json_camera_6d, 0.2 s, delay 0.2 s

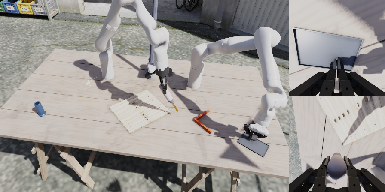R 112 -43 1210, 14 80 58, -7 -58 81, 35. L 613 232 1207, 4 68 73, -85 -37 39, 2. Camera 1017, 0 -73 -68
{"right": {"position": [0.112, -0.043, 1.210], "rotation": [-0.988, 0.152, 0.026, -0.068, -0.578, 0.813], "gripper": 0.035}, "left": {"position": [0.613, 0.232, 1.207], "rotation": [-0.532, 0.637, -0.558, -0.846, -0.368, 0.386], "gripper": 0.002}}

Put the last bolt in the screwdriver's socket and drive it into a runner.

{"right": {"position": [0.112, -0.044, 1.209], "rotation": [-0.988, 0.154, 0.028, -0.067, -0.577, 0.814], "gripper": 0.025}, "left": {"position": [0.613, 0.215, 1.191], "rotation": [-0.531, 0.638, -0.558, -0.846, -0.368, 0.385], "gripper": 0.000}}
